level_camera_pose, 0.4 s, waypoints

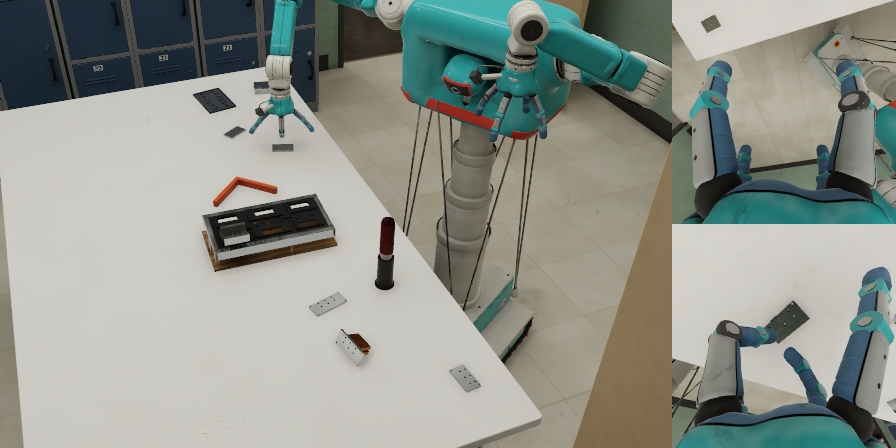R -157 1173 1975, 0 100 0, -7 0 100, 15, tips 0 -19 116, 91 0 113, 0 9 112, -90 0 113. L 364 779 1357, -1 100 0, -79 -1 61, 126, tips 0 73 123, 73 0 123, 0 -73 123, -73 0 123. Base. Camera 1233, 0 61 79, 100 -1 0
R461793744500600500493500600015t500500500i500500500m500500500r500500500 L591695589499600500421499561126t500500500i500500500m500500500r500500500 B500500500

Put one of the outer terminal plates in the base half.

R461809745500600500493500600047t500489495i505500496m500521499r494500495
